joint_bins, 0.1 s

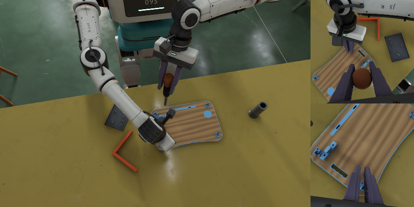R joints 84 1 -96 35 -69 81 -88, 572 0 42, -17 29 -94, 87 50 0, 10. L joints 121 24 -99 104 -76 73 -135, 460 5 265, 29 -21 -94, -57 -82 0, 35. Torso joints 298. Base. Camera 806 -93 871, -43 7 -90, 16 99 0

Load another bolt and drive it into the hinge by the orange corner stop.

132 142 123 154 126 123 145 25 129 131 129 129 129 129 127 49 130 128 128 128
